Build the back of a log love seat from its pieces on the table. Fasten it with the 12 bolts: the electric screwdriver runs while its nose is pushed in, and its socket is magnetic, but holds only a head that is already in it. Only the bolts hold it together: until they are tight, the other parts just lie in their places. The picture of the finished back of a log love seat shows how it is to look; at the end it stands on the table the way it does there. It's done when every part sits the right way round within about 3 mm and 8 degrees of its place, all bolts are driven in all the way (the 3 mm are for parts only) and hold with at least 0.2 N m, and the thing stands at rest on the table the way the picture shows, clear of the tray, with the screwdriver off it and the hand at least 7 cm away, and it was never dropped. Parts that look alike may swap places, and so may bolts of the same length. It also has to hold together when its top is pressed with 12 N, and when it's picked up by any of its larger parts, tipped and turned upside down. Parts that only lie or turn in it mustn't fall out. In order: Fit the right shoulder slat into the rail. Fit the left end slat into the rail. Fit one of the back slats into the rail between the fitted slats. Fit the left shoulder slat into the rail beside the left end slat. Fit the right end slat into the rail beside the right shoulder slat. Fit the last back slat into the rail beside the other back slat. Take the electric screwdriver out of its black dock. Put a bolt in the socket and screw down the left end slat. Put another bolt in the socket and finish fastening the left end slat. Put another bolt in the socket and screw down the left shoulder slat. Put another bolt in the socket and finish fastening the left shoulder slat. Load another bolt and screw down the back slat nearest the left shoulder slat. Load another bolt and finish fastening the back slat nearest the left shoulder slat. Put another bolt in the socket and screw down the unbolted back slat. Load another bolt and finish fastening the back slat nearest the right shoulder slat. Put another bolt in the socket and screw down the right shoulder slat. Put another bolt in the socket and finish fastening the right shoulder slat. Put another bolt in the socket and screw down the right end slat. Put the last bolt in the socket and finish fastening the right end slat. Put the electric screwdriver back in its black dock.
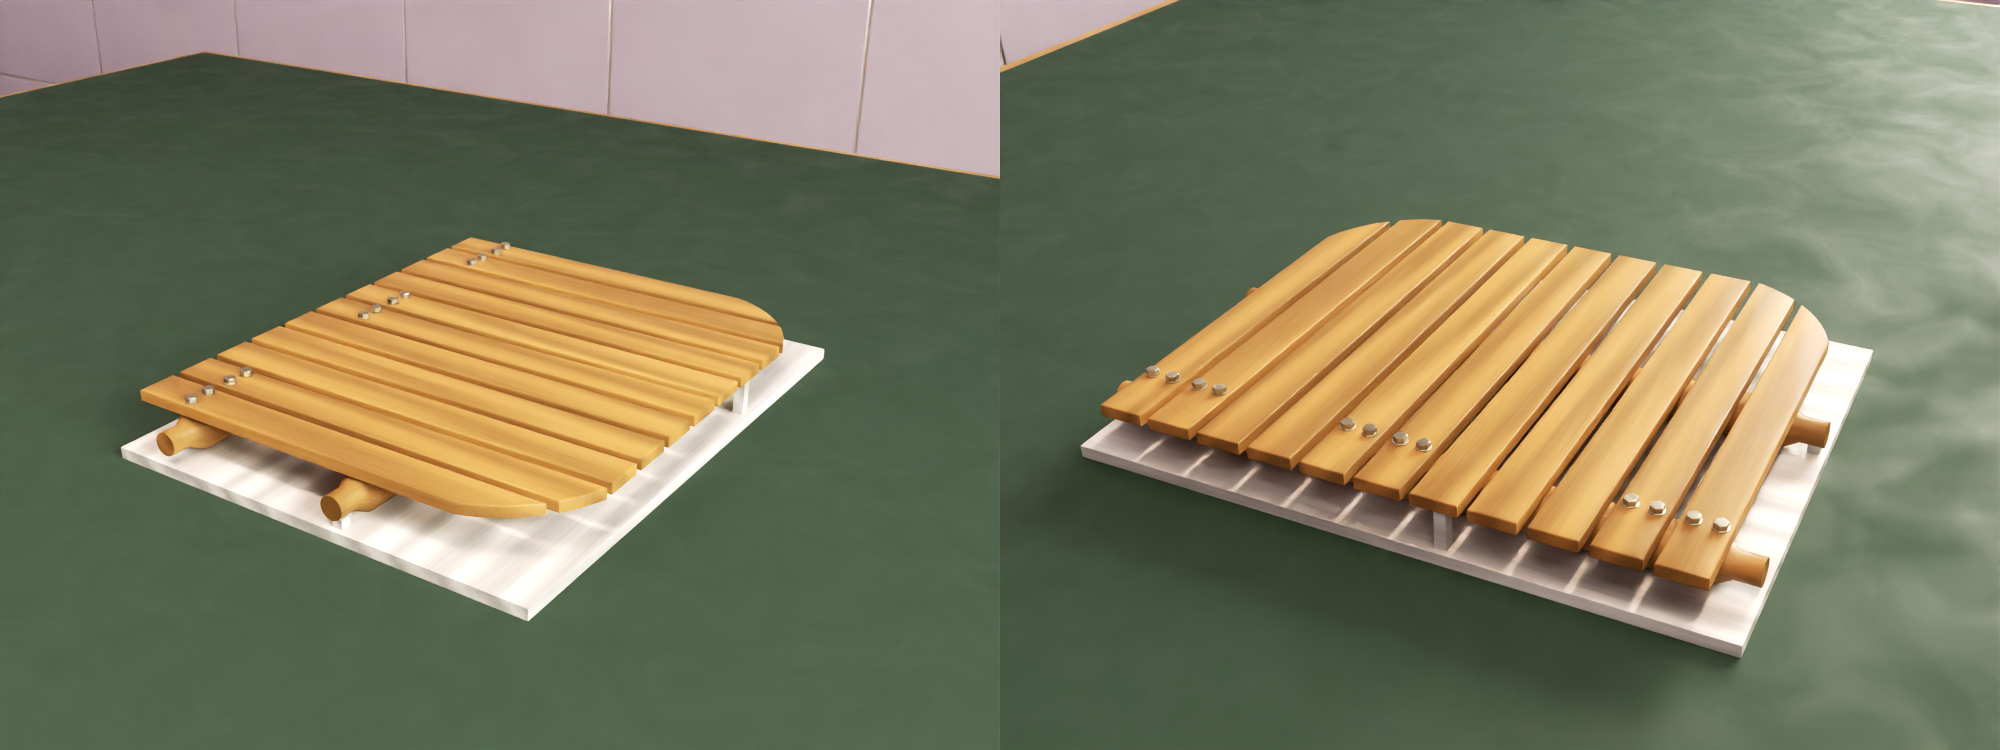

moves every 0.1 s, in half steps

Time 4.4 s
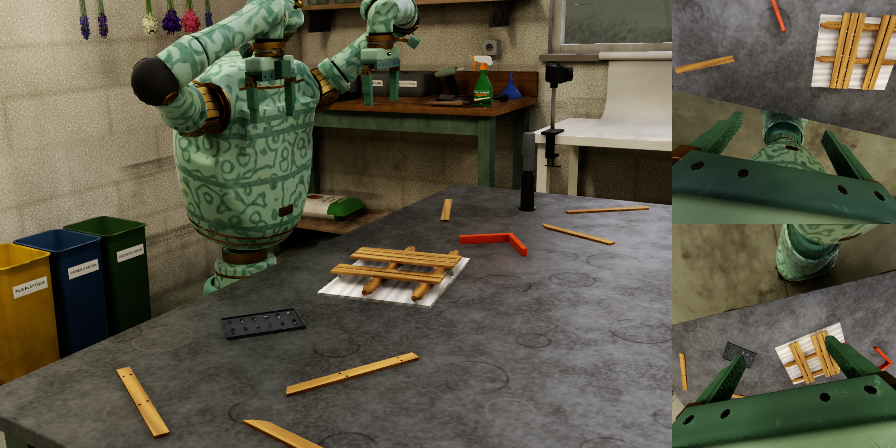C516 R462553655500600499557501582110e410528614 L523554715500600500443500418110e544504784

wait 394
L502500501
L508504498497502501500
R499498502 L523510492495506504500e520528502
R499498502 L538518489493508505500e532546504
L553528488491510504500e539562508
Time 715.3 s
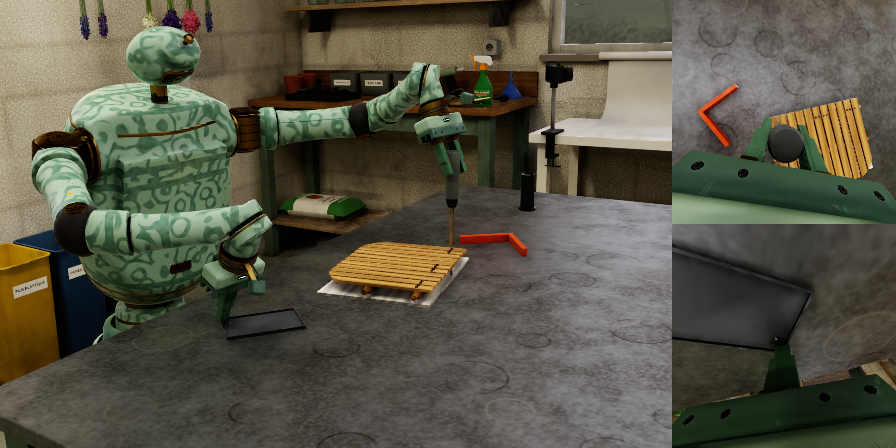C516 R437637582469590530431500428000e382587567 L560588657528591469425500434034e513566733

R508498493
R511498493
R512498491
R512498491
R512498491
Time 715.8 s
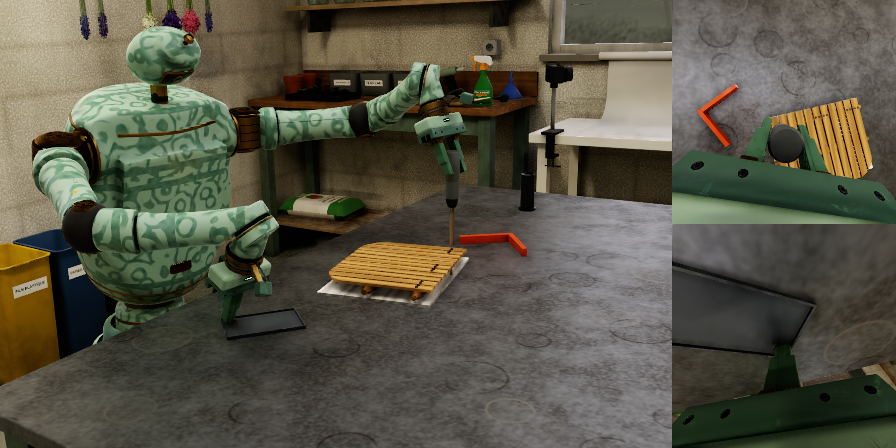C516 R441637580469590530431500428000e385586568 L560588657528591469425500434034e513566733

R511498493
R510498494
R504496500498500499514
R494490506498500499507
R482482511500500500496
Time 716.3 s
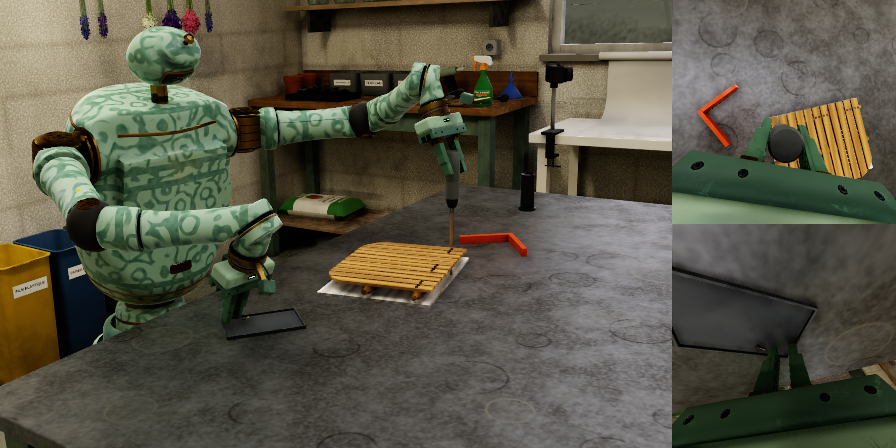C516 R442636580470591529431500428004e387586569 L560588657528591469425500434034e513566733

R476474518
R475472520
R478476518
R485482510
R493492505
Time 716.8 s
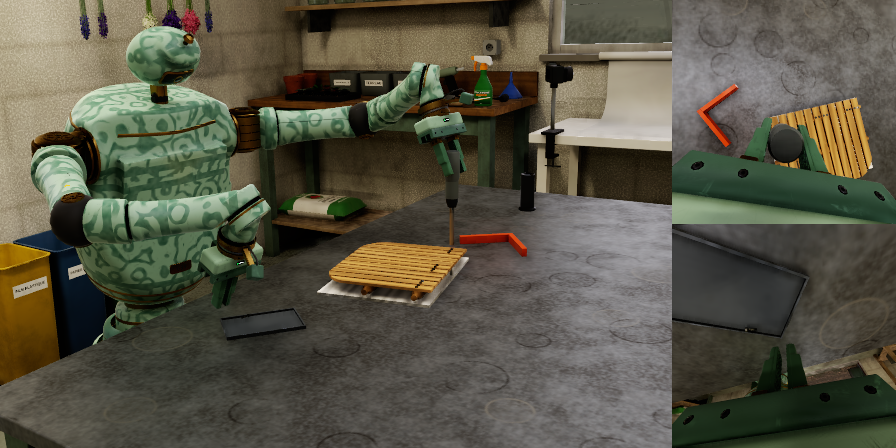C516 R437630583470591530431500428009e381582565 L560588657528591469425500434034e513566733

hold
hold
hold
hold
R499498502
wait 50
R499498502500500500503
R507500504500500500503
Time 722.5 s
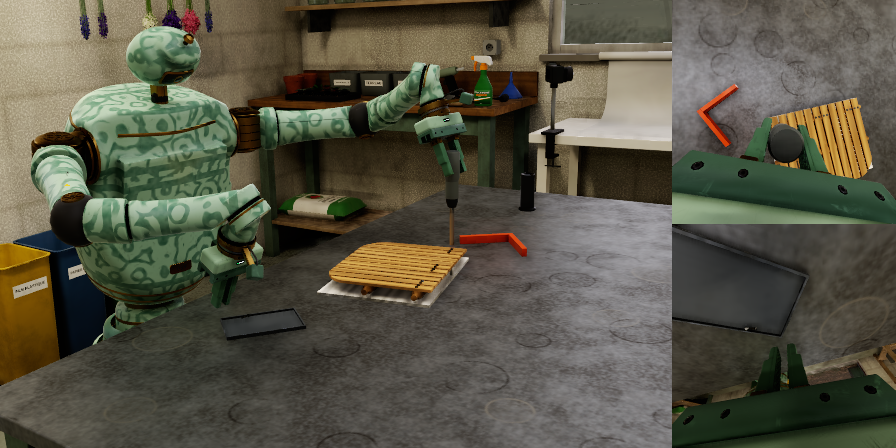C516 R437630583469590530431500428012e381582565 L560588657528591469425500434034e513566733

R517502510500500500489
R534504517
R547506522
R545504521
R532502516
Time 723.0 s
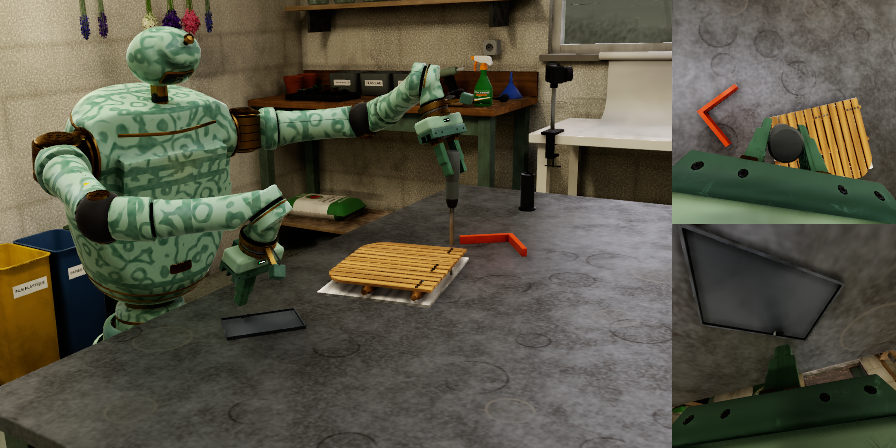C516 R447632588469590530431500428000e391583570 L561588657528591469425500434034e513566733

R516500509
hold
hold
hold
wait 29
R498504499
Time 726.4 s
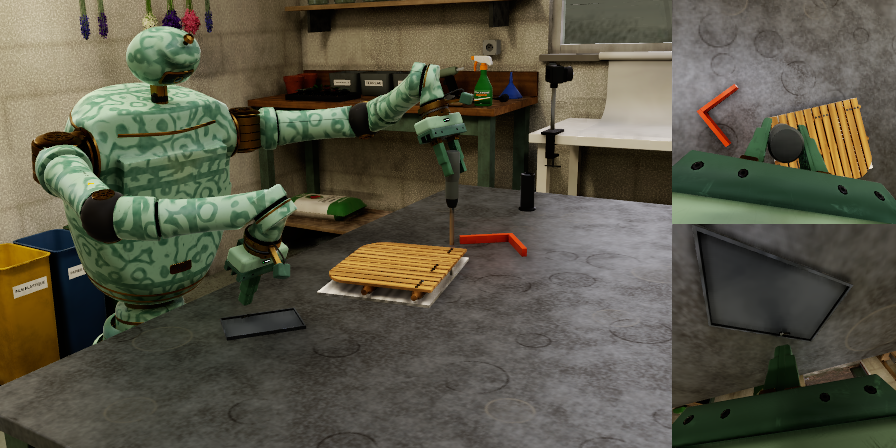C516 R448632588469590530431500428000e393583572 L560588657528591469425500434034e513566733

R497512501
R499518502
R499520502
R497516501
R497510501
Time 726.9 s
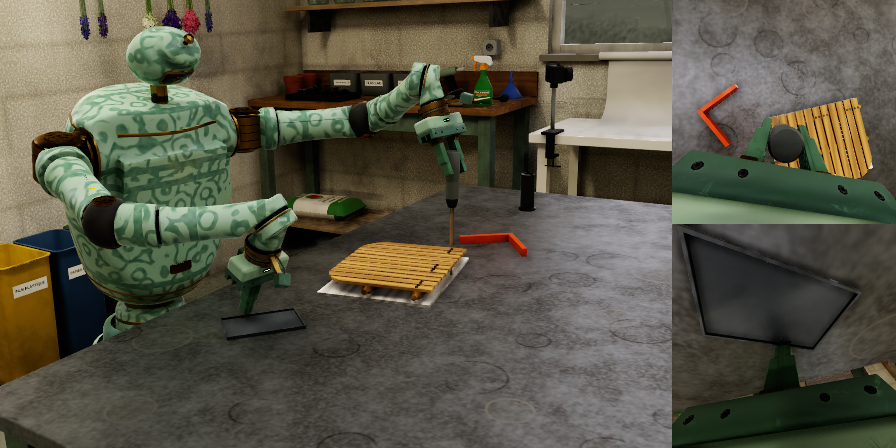C516 R448636588469590530431500428000e393586572 L560588657528591469425500434034e513566733

R497504501
R497502498
R498502492
R498502487
R497502485
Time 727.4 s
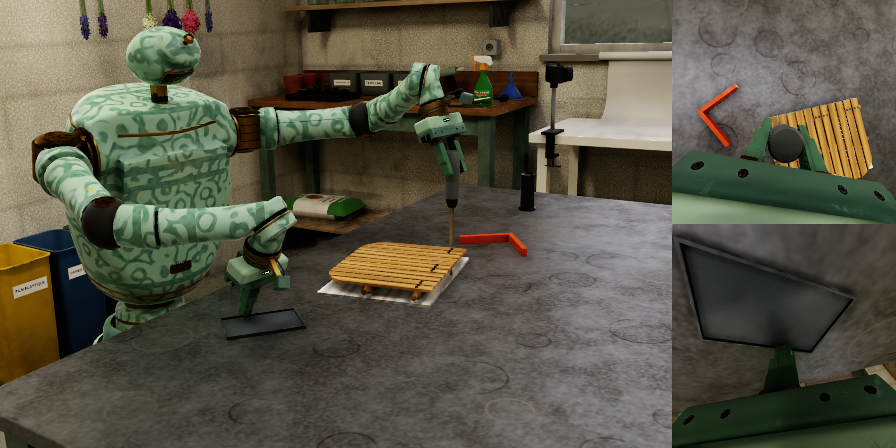C516 R448637586469590530431500428000e392586572 L560588657528591469425500434034e513566733

R497500485
R498498487
R499498490498500499514
R497494498498500499507
R493488508500500500509
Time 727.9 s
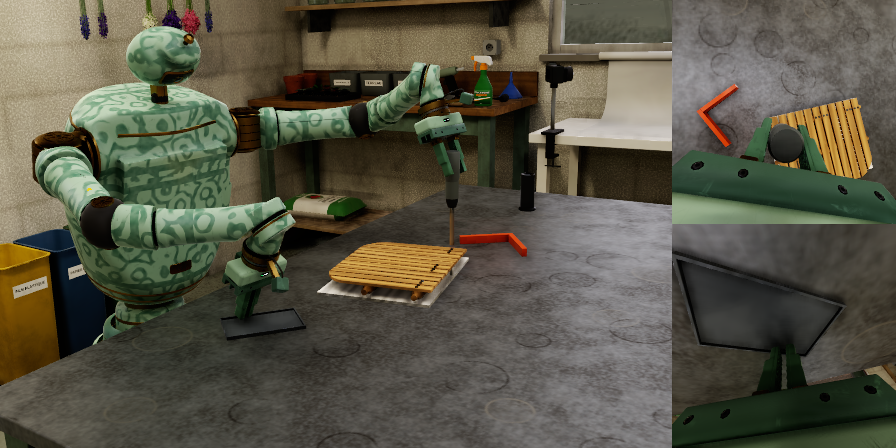C516 R447637584469591529431500428006e392586572 L560588657528591469425500434034e513566733

R490476517
R489468524
R490470522
R490478517
R494488510
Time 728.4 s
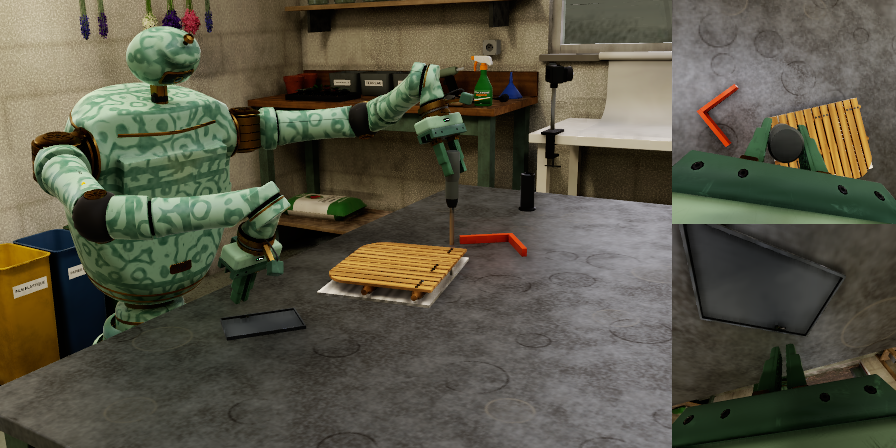C516 R445630589469591529431500428008e390582570 L560588657528591469425500434034e513566733

R498494503
hold
hold
hold
hold
hold
hold
hold
R497498501
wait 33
R500500500500500500503
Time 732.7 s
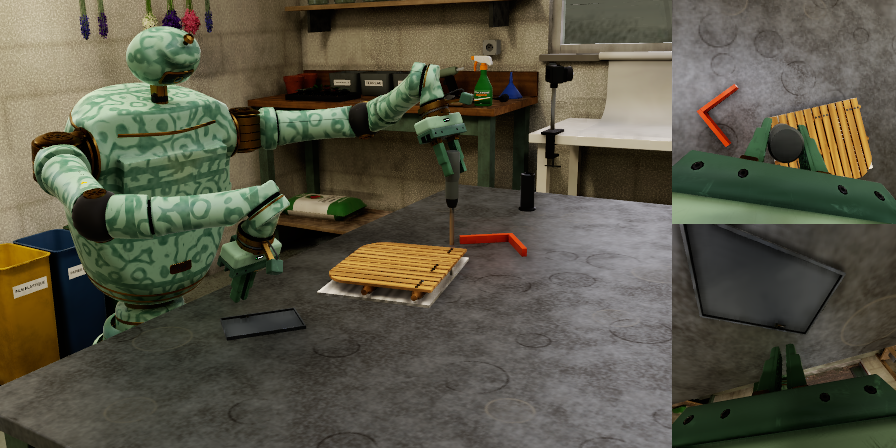C516 R445630589469590530431500428008e390582569 L560588657528591469425500434034e513566733

R505504498500500500503
R509506496500500500489
R510506494
R509504496
R504500498
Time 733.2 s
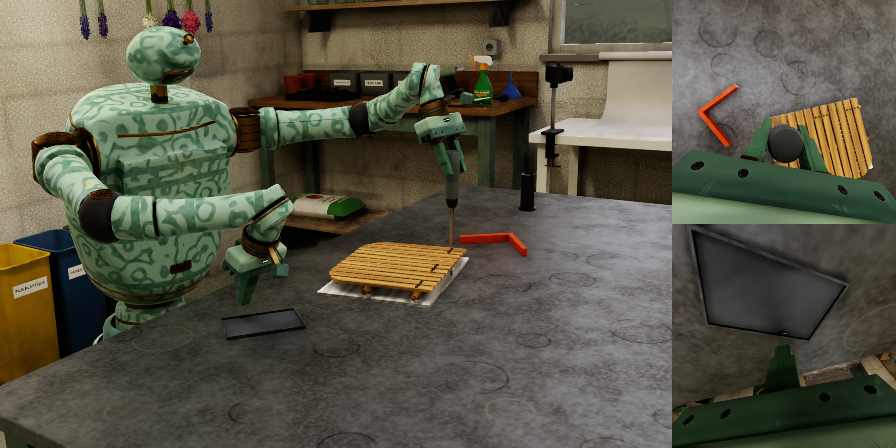C516 R447632588469590530431500428000e392582571 L560588657528591469425500434034e513566733

R501498498
hold
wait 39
R499502502
R499508502
R497514501
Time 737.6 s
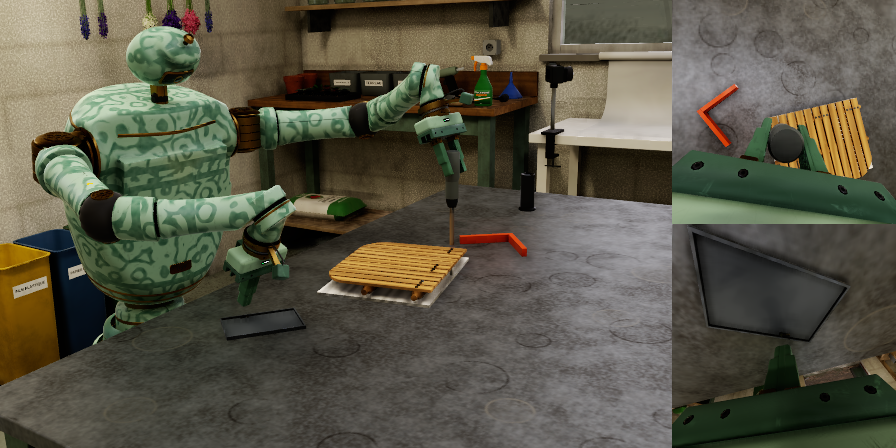C516 R448632588469590530431500428000e392583571 L560588657528591469425500434034e513566733

R497518501
R497520501
R499516502
R498510499
R499504497
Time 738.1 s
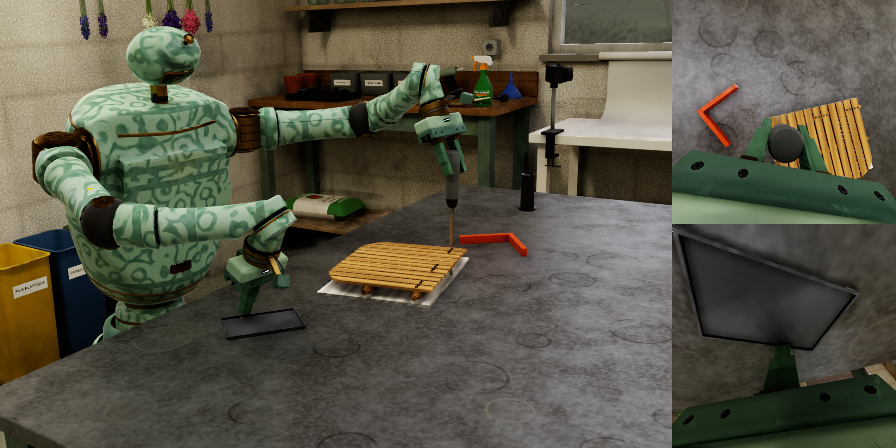C516 R448637588469590530431500428000e392586572 L560588657528591469425500434034e513566733

R498502495
R499502490
R499502486
R497502485
R499500486
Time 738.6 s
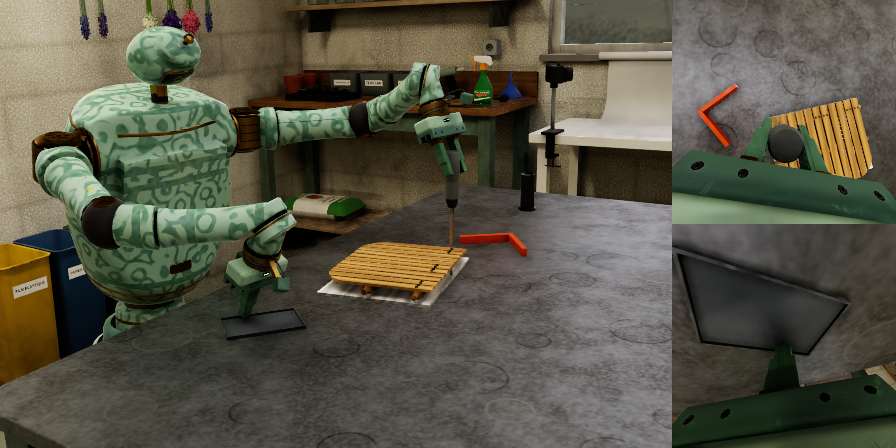C516 R448637585469590530431500428000e392586572 L560588657528591469425500434034e513566733

R498498487
R498494495499500497514
R495490502498500499507
R491482511500500500505
R489472519
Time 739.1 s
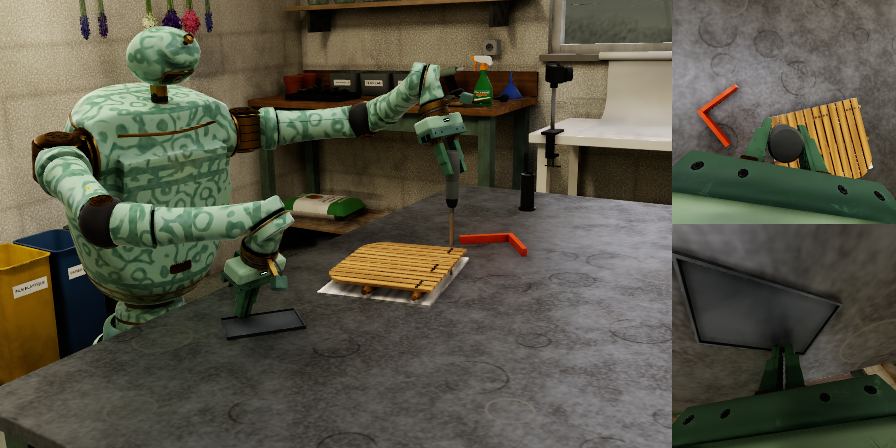C516 R447635584470591530431500428007e391585571 L560588657528591469425500434034e513566733

R489468524
R488474521
R492484514
R496490507
hold
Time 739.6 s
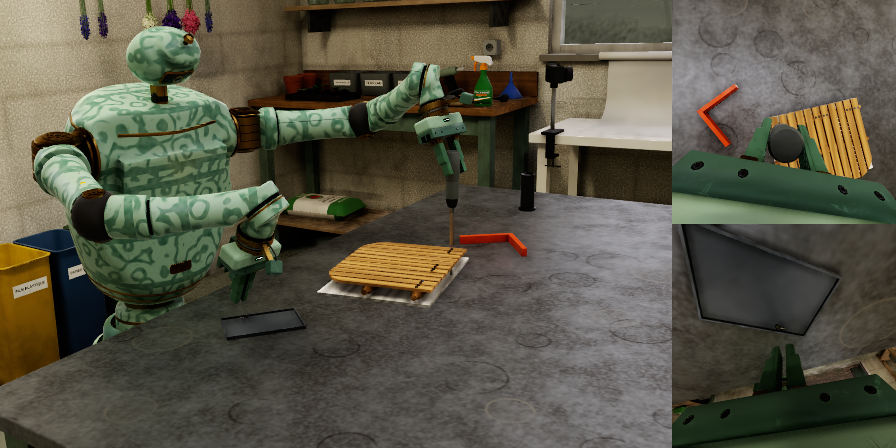C516 R445630588470591530431500428007e389582569 L560588657528591469425500434034e513566733

hold
hold
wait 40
R497500501500500500503
R501502498500500500503
R506504497500500500490
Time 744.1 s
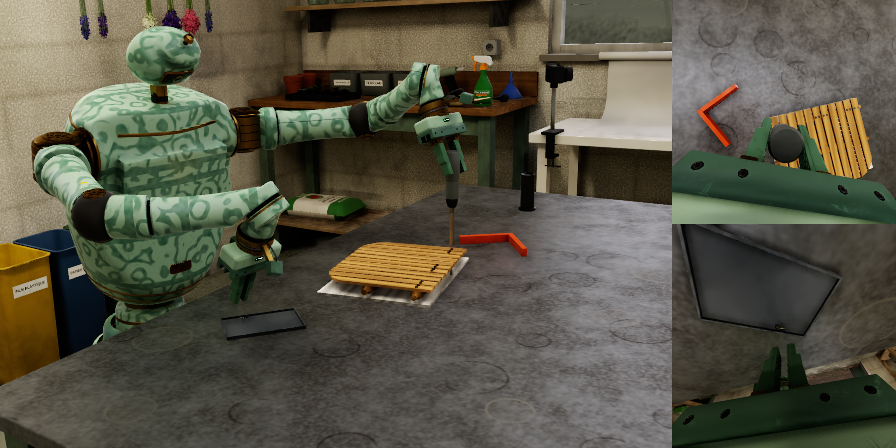C516 R445631588469590530431500428010e389582569 L560588657528591469425500434034e513566733

R510504494
R510506494
R507504495
hold
hold
hold
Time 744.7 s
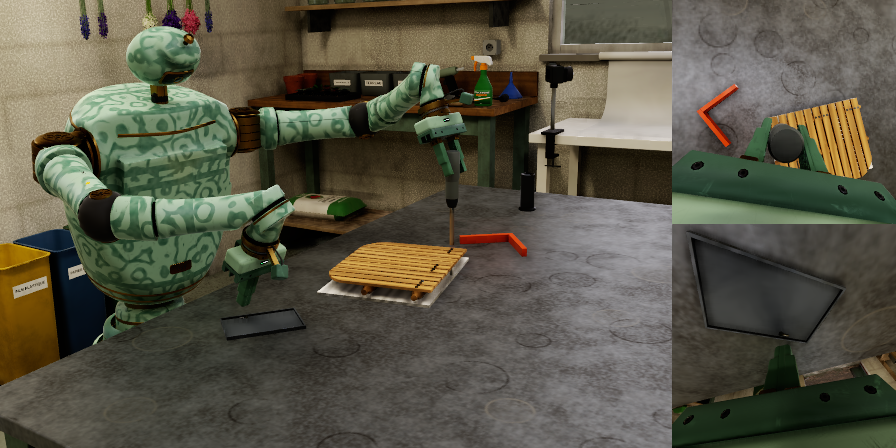C516 R447632587469590530431500428000e392582571 L560588657528591469425500434034e513566733

hold
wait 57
R497502501
R497508501
R497516501
R499520502e499524506
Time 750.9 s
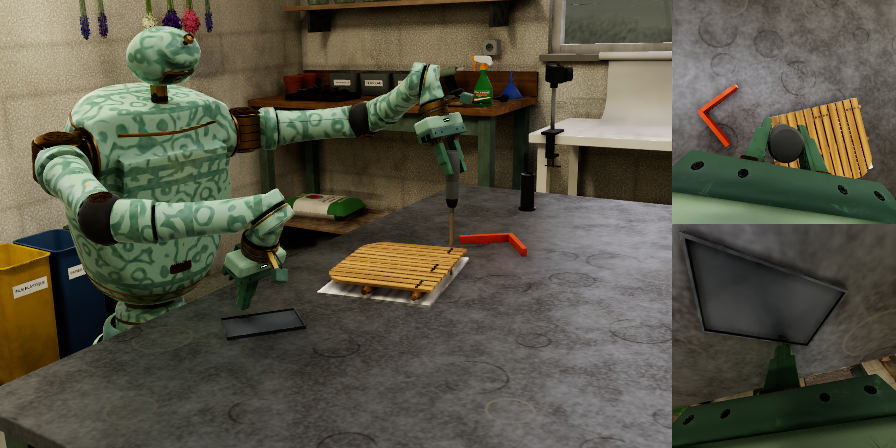C516 R447634587469590530431500428000e392584571 L560588657528591469425500434034e513566733

R499520502
R499514502
R500508500
R501502498
R501502494
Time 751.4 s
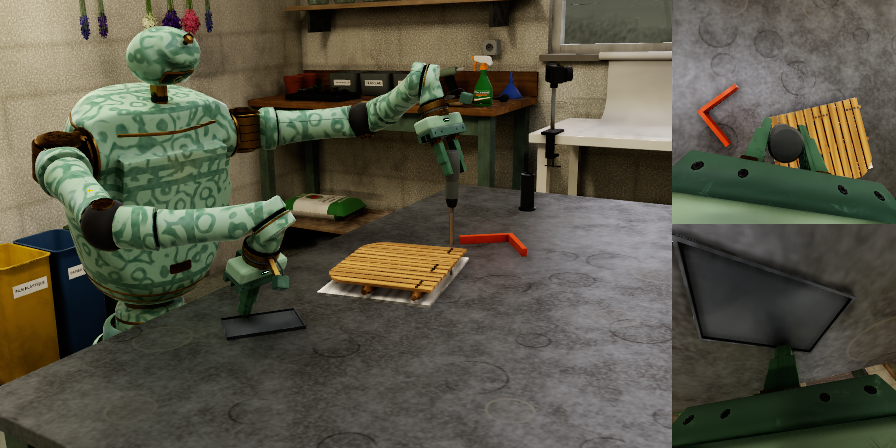C516 R448637587469590530431500428000e392587572 L560588657528591468425500434034e513566733

R501504489
R502502488
R503500486
R505498487
R503498490498500499500
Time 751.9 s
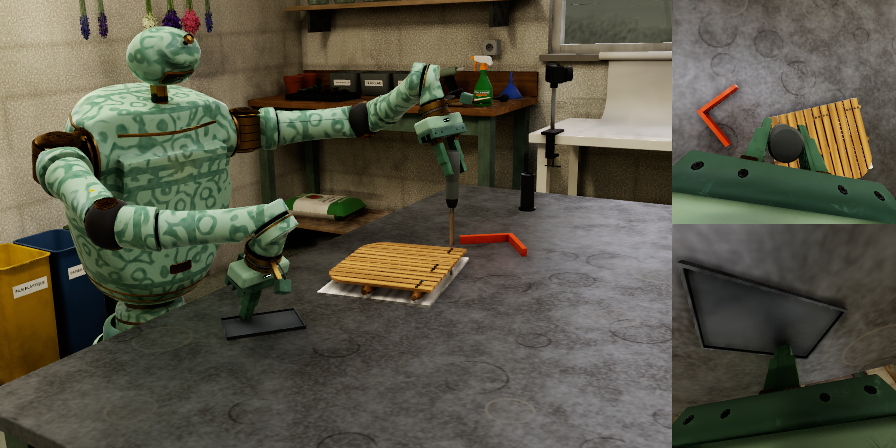C516 R449637583469590530431500428000e393587573 L560588657528591469425500434034e513566733

R500494496498500499514
R496488502500500500507
R490480513500500500509
R484470521
R483468522
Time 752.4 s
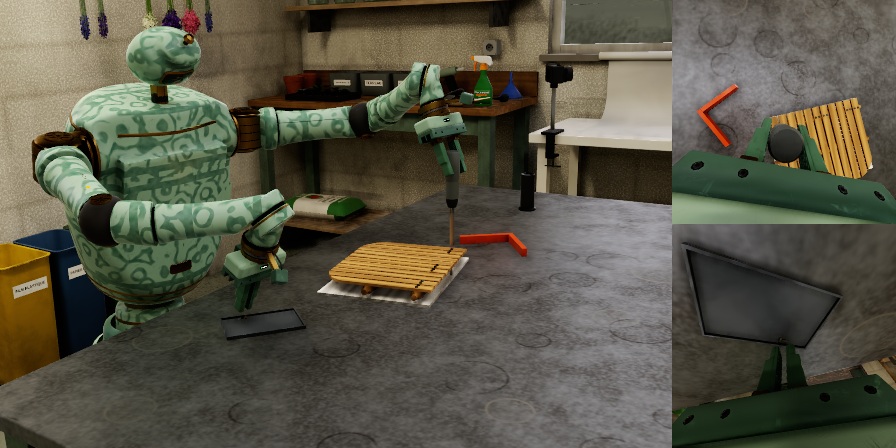C516 R447633586470591529431500428008e392584571 L560588657528591469425500434034e513566733

R486474517
R491486511
R494494506
hold
hold
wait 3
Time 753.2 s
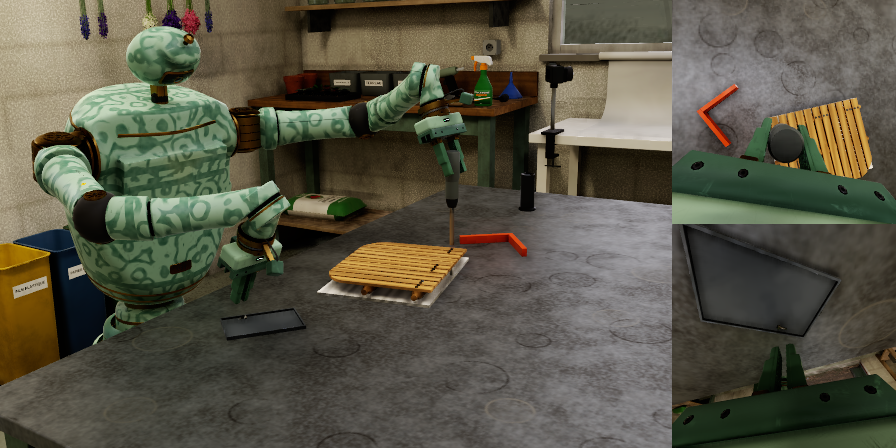C516 R445630587469590530431500428008e390582570 L560588657528591469425500434034e513566733

hold
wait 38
R500500500496500495500
R500502500490500490505
R500504500481502480500
R503506499472504473500
